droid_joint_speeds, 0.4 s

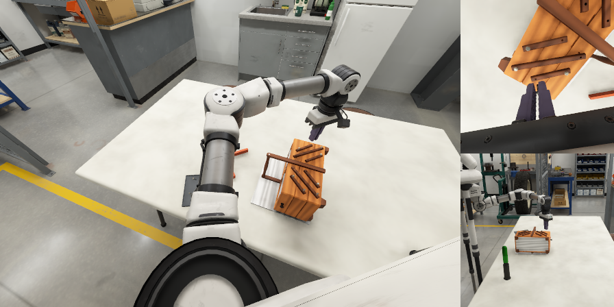R joints 11 100 92 78 80 91 84, 623 -461 205, 0 1 -100, -12 99 1, 6. Torso joints 639. Base. Head -16 49. Camera 245 -21 667, 63 -18 -76, -27 -96 0

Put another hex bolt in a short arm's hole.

[0.01, -0.01, 0.01, -0.01, 0.01, -0.01, 0.00, 0.97, 0.000, 0.000, 0.000, 0.000, 0.00, 0.00]
